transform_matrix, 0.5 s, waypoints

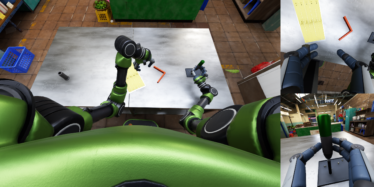R 619 -457 883, 100 -5 5, -5 -100 -1, 23, tips 0 -21 144, 12 19 145, -12 20 146. L 480 0 1047, 18 -7 -98, 26 -96 12, 50, tips 0 34 145, 12 -33 146, -12 -33 146. Base. Camera 89 2 1577, 36 2 -93, 6 -100 0
right matrix: -0.046 -0.049 0.998 0.619 -0.011 -0.999 -0.049 -0.457 0.999 -0.013 0.045 0.883; gripper: 0.023; thumb: 0.000 -0.021 0.144; index: 0.012 0.019 0.145; middle: -0.012 0.020 0.146
left matrix: 0.949 0.259 0.179 0.480 0.275 -0.959 -0.071 0.000 0.153 0.117 -0.981 1.047; gripper: 0.050; thumb: 0.000 0.034 0.145; index: 0.012 -0.033 0.146; middle: -0.012 -0.033 0.146
base: 0.000 0.000 0.000

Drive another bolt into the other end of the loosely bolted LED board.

right matrix: -0.041 0.204 0.978 0.635 -0.024 -0.979 0.204 -0.434 0.999 -0.015 0.045 0.884; gripper: 0.009; thumb: 0.000 -0.004 0.138; index: 0.012 0.005 0.140; middle: -0.012 0.005 0.140
left matrix: 0.949 0.259 0.179 0.480 0.275 -0.959 -0.072 0.000 0.153 0.117 -0.981 1.047; thumb: 0.000 0.035 0.145
